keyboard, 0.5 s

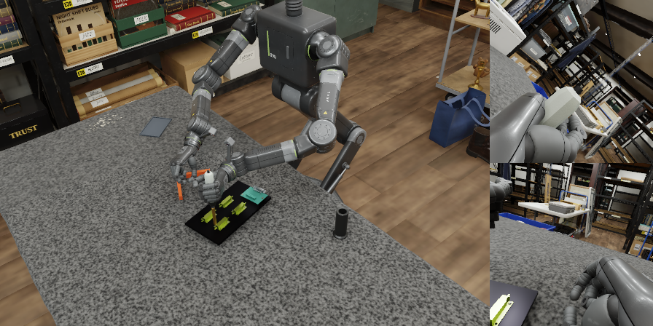R -260 1063 1258, 11 82 -56, -71 -33 -63, 1, tips 17 35 107, 18 59 107, 6 43 74, -10 40 67, -21 39 60. L -222 949 1100, -93 -5 -37, -37 14 92, 0, tips 34 -65 102, 21 -41 64, 6 -39 65, -10 -35 60, -22 -33 58. Base. Camera 1155, -3 61 79, 100 5 0

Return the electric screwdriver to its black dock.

L> r14 w1
